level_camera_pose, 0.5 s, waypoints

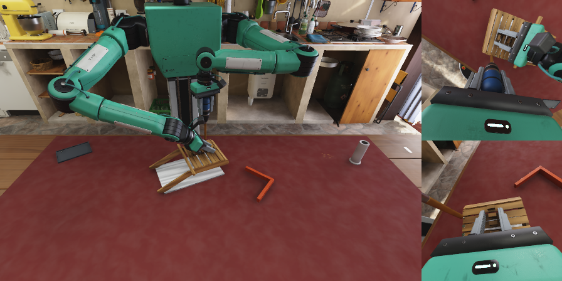R 2 602 754, 68 67 32, 42 0 -91, 30. L -19 453 822, -1 100 0, -85 -1 -52, 36. Base. Camera 700, 0 60 80, 100 -1 0
R501650439568567532542500409030 L495613456499600500415499448036 B500500500

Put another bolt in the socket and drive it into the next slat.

R500651439567567532542501409030 L495614456499600501415500448026
